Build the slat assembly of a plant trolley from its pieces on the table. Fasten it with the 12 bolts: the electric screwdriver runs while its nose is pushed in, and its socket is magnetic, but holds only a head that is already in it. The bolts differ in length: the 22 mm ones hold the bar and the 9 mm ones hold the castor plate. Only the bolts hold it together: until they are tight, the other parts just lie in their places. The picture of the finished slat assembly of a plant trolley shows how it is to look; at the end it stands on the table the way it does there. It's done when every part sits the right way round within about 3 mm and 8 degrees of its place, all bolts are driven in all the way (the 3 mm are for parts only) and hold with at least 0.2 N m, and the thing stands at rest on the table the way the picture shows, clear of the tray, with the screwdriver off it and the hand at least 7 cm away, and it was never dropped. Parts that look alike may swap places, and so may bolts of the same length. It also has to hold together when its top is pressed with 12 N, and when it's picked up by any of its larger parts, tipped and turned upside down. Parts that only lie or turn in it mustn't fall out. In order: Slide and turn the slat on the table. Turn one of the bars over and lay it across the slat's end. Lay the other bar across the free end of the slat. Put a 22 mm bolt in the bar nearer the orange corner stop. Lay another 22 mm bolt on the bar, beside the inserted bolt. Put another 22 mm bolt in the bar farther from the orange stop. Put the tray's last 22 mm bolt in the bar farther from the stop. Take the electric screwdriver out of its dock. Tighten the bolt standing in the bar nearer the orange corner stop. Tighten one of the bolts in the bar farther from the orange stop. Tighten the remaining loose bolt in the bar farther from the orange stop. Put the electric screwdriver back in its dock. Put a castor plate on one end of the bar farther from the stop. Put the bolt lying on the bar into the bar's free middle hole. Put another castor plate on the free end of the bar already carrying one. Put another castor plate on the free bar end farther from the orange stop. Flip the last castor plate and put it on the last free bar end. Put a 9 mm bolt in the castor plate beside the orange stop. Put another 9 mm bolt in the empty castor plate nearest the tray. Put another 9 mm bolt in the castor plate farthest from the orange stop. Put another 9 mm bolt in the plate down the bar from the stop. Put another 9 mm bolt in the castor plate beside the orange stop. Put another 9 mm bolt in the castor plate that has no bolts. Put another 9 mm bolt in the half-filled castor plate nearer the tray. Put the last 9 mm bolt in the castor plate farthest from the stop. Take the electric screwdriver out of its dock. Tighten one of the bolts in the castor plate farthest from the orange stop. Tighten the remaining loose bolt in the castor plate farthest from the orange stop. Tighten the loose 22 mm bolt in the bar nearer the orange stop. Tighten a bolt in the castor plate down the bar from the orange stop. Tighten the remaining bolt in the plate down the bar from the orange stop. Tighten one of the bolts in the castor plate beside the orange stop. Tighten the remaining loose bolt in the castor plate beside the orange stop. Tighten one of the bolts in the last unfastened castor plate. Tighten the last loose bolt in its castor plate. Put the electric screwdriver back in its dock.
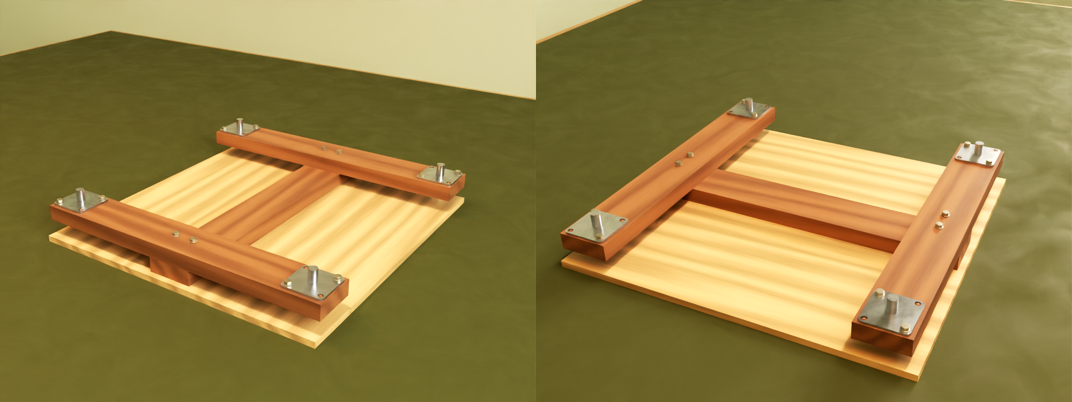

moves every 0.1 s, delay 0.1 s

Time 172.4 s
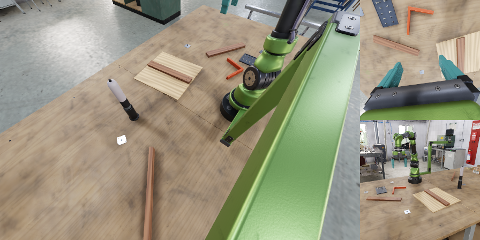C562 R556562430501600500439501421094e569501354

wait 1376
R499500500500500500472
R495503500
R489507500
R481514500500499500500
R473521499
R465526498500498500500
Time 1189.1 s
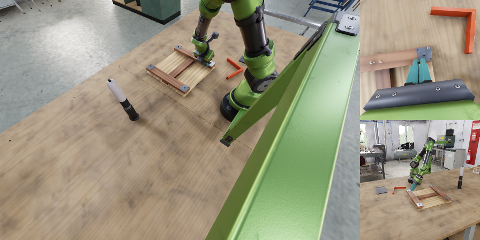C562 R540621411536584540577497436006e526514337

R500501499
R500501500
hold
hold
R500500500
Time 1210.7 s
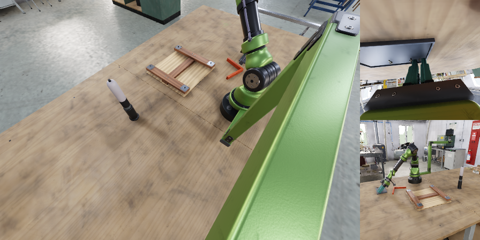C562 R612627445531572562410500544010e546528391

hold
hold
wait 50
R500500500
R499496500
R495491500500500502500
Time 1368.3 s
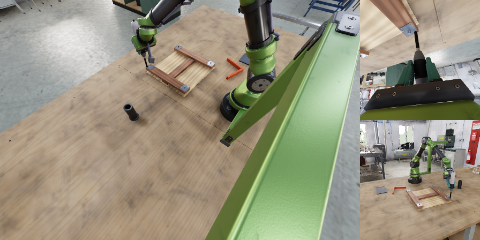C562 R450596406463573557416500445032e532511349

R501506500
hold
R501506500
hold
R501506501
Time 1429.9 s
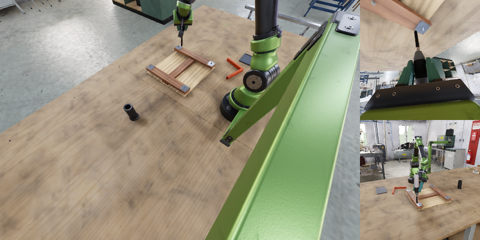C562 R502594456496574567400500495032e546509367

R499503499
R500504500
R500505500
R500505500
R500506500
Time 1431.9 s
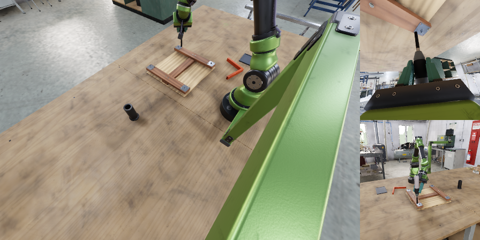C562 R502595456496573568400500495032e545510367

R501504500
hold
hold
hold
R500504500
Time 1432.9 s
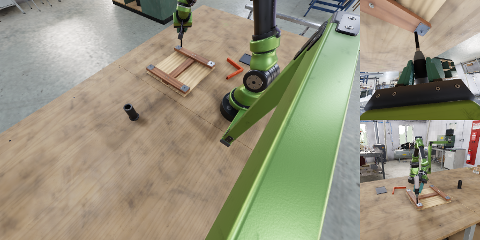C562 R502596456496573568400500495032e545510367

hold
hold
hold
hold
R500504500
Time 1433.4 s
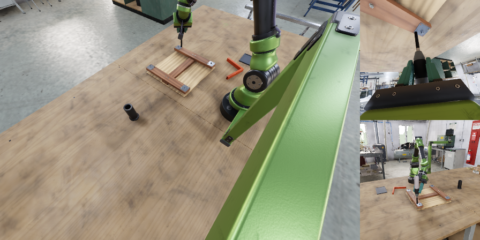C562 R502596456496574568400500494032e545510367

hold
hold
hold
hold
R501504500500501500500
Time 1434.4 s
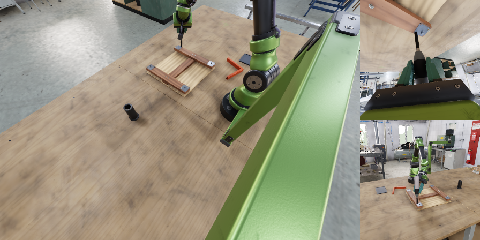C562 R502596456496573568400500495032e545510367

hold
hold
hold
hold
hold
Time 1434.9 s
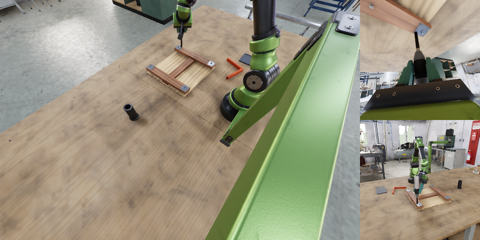C562 R502596456496574568400500495032e545510367

hold
hold
hold
hold
hold
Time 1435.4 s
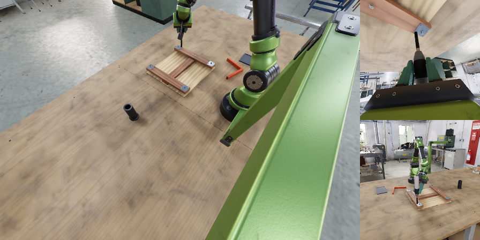C562 R502596456496574568400500495032e545510367

hold
hold
hold
hold
hold
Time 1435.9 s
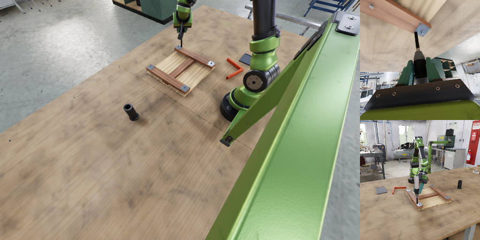C562 R502596456496574568400500495032e545510367

hold
hold
hold
hold
hold
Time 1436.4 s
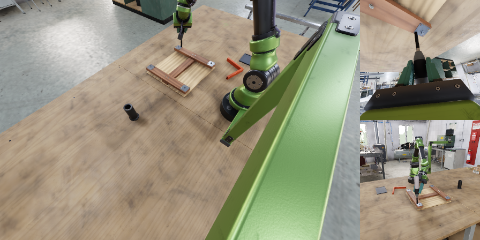C562 R502596456496574568400500495032e545510367

hold
hold
hold
hold
hold
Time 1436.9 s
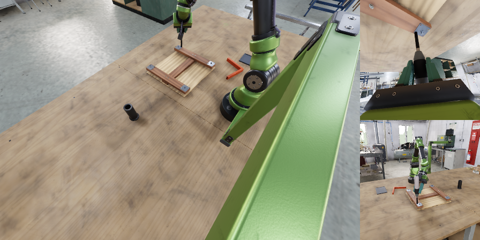C562 R502596456496574568400500495032e545510367

hold
hold
hold
hold
hold
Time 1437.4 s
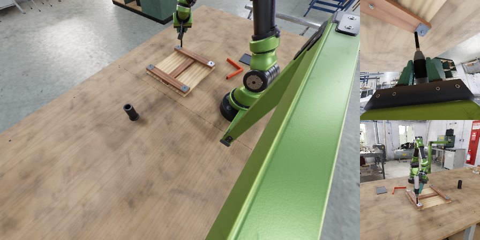C562 R502596456496574568400500495032e545510367

hold
hold
hold
hold
hold
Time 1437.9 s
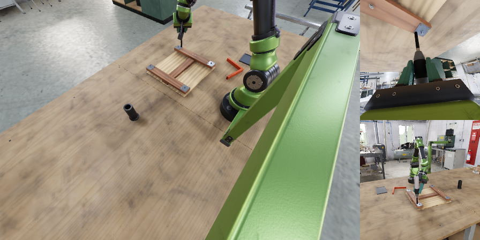C562 R502596456496574568400500495032e545510367

hold
hold
hold
hold
hold
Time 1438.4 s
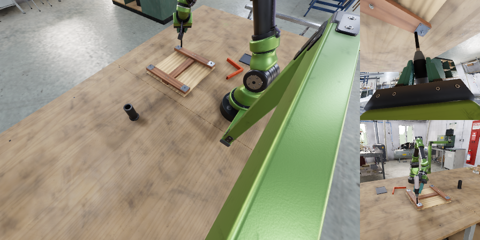C562 R502596456496574568400500495032e545510367

hold
R501501500
R501499501
R501499503497500499500
R501499506494500499500
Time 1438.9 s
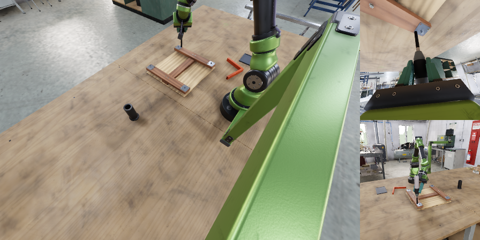C562 R502596456496574568400500495032e545510367

R501499509491501499500
R501499511489501499500
R500500512487500499500
R499501513487500499500
R499501513487500500500
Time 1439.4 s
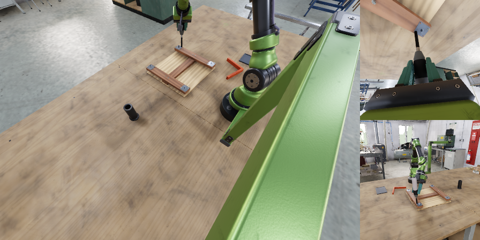C562 R502596461498586551400500496032e549514377

R500502512487500500500
R500503512488500500500
R500503511489500500500
R500503508491499500500
R499501506493500500500
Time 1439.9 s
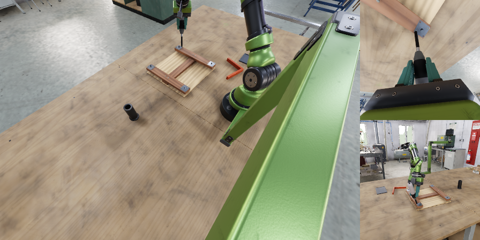C562 R502598467499596527400500496032e548526390

R499496503
R499490499501501499500
R497482496505503498500
R494477493509506497500
R490475488514510496500
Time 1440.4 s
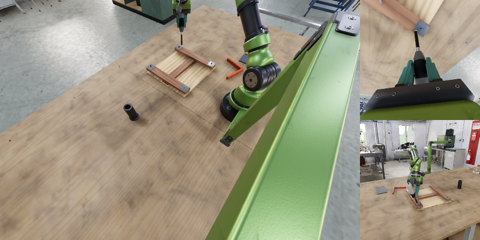C562 R501595468501597524400501498032e546528391

R487478484519512495500
R486488482522513496500
R488498482523513497500
R491507484520511499500
R493512488515508500500e487499486
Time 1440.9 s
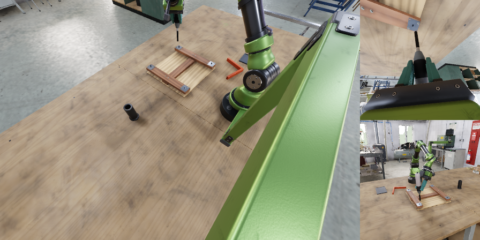C562 R495587459516582555402505521032e538518375

R495511493509505500500
R497507496504503501500
R499503498502501501500
hold
hold
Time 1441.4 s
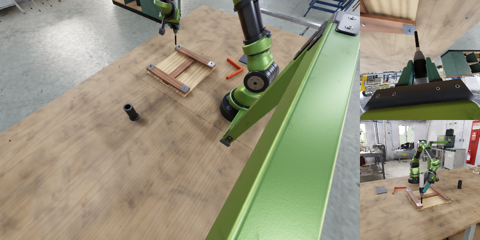C562 R493592456520573566404500529032e534518370

hold
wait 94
R501500498
R502502497
R502503497
R502502497
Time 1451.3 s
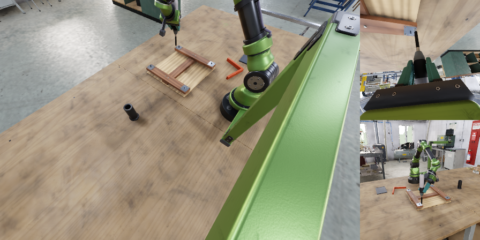C562 R493593455520573566404500529032e534518370

R501502498
R500502499
R500503500
R500503500
R500503500
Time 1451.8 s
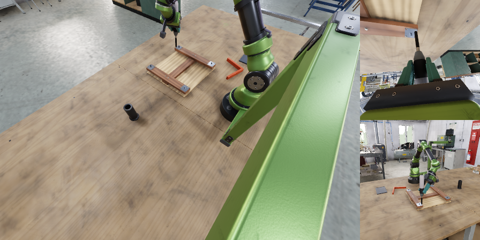C562 R493594454519573566404499529032e534518370

R500504500
R500505501
R500505501
R500505501
R500506500
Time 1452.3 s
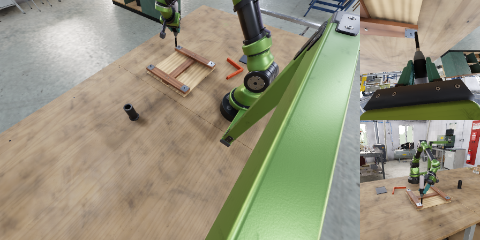C562 R493595454520573566404500529032e533518370

R501505500
hold
hold
hold
R500504500
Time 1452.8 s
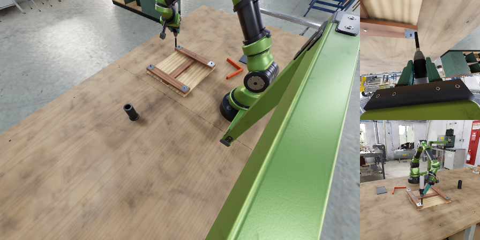C562 R493595454520573566404499529032e533518370

hold
R501504500
hold
hold
hold
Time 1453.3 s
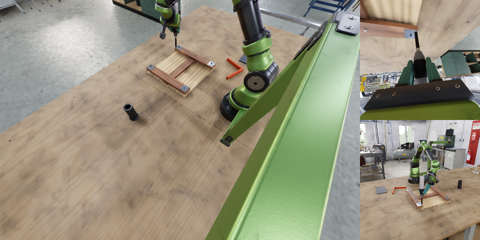C562 R493595454520573566404499529032e533518370

hold
R501504500
hold
R501505500
hold
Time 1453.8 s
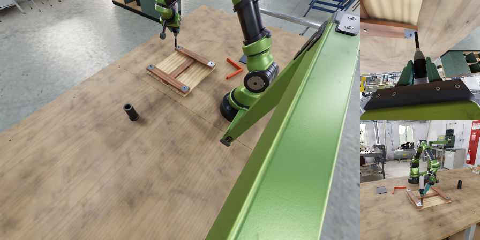C562 R493595454519573566404499529032e533518370

hold
hold
hold
hold
hold
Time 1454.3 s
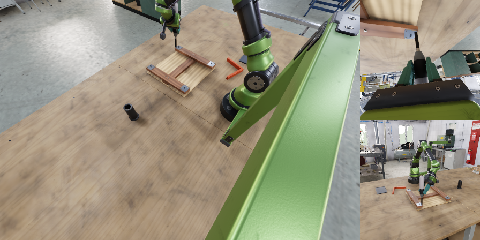C562 R493596454520573566404499529032e533518370

hold
R500504500
hold
hold
hold
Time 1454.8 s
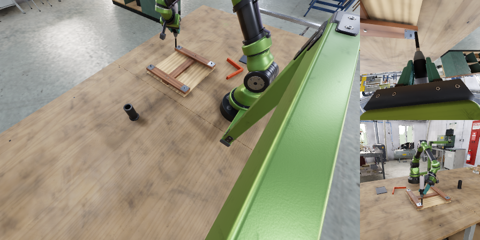C562 R493596454520573566404500529032e533518370

R500505500
hold
hold
hold
hold
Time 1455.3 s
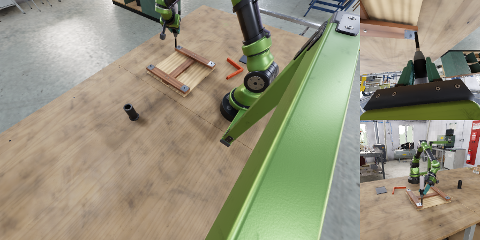C562 R493596454520572566404500529032e533518370

hold
hold
hold
hold
hold
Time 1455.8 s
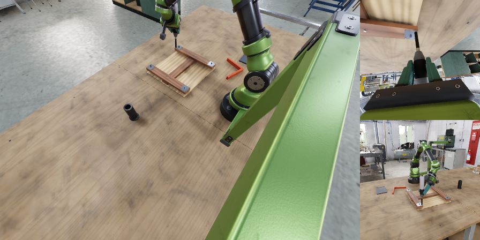C562 R493596454520573566404500529032e533518370

hold
hold
hold
hold
hold
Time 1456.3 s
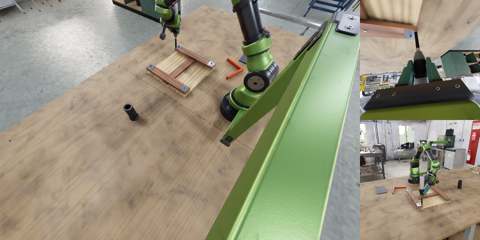C562 R493596454520572566404500529032e533518370

hold
hold
hold
hold
hold
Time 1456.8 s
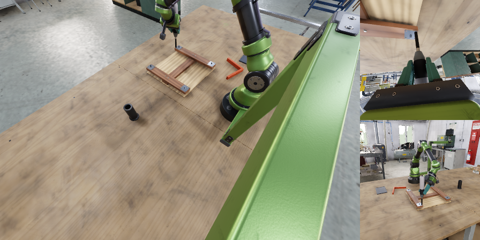C562 R493596454520572566404500529032e533518370

hold
hold
hold
hold
hold
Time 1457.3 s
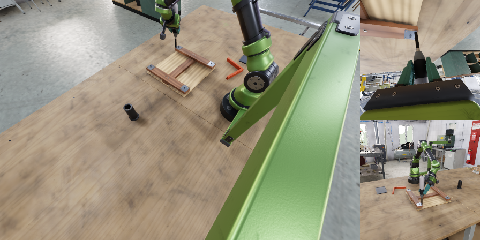C562 R493596454520572566404500529032e533518370

hold
hold
hold
hold
hold
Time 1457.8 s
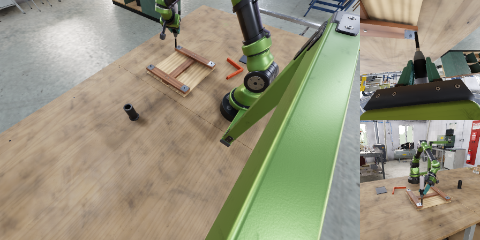C562 R493596454520572566404500529032e533518370

hold
hold
hold
hold
hold
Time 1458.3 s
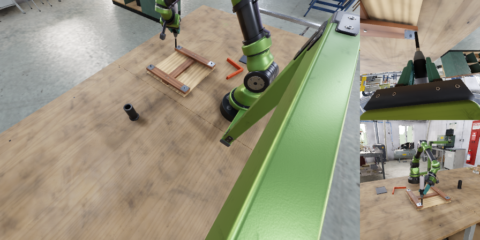C562 R493596454520572566404500529032e533518370

hold
hold
hold
hold
hold
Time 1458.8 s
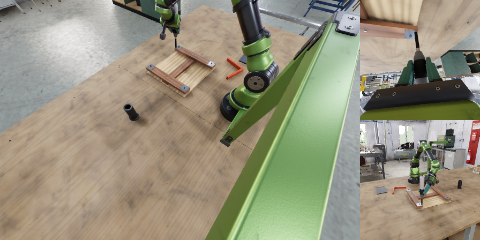C562 R493596454520572566404500529032e533518370

hold
hold
hold
hold
hold
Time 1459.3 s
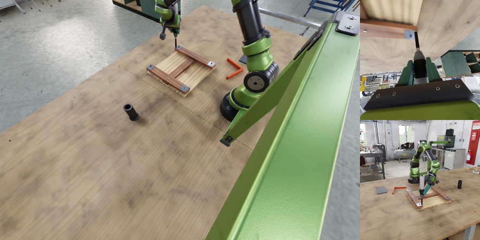C562 R493596454520572566404500529032e533518370

hold
R500503499
R501501499
R502500500498500501500
R503500502496501503500
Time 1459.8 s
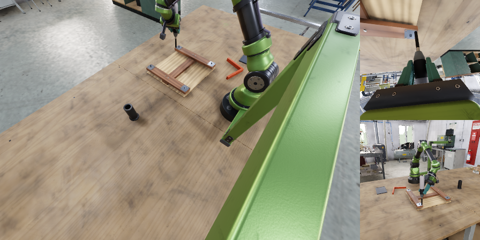C562 R493595454520572566404499529032e533518370

R506501505494501506500
R508501506492500508500
R509501508490500510500
R509502508490500510500
R509503507490500510500
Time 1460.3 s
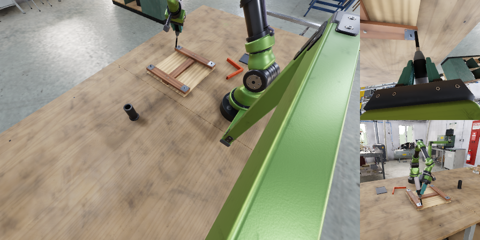C562 R497596458508584554405489530032e540516374

R509504506491500510500
R508505506491500510500
R508505506491500509500
R507505505492500508500
R506503503493500506500
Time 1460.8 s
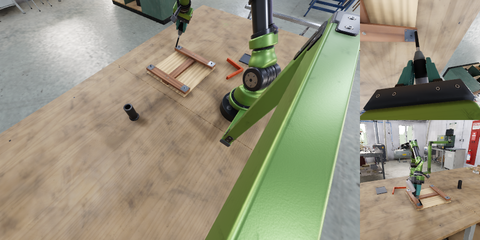C562 R502598462490591539409476533032e551517382

R504499500
R503494497
R508491491501501498500
R515489488503502496500
R522488479505502493500
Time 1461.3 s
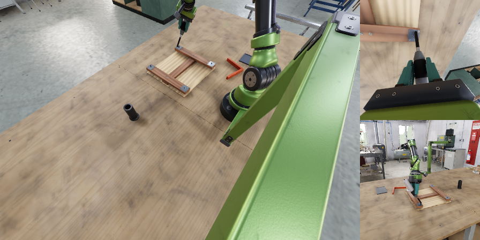C562 R505596460489593536410475535032e555516382

R527488469506503491500
R530490463507504491500
R533492461508504490500
R533494460508504490500
R532494460507504490500
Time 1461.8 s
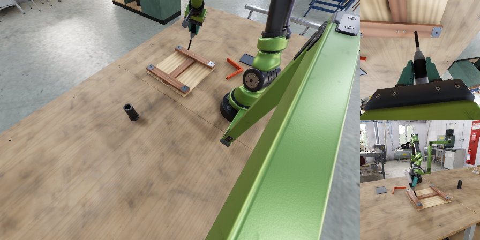C562 R521591442506587548409485538032e558504362

R531494460507504489500
R530494460507504489500
R528496462507504490500
R525498465506504491500
R520501472505503493500
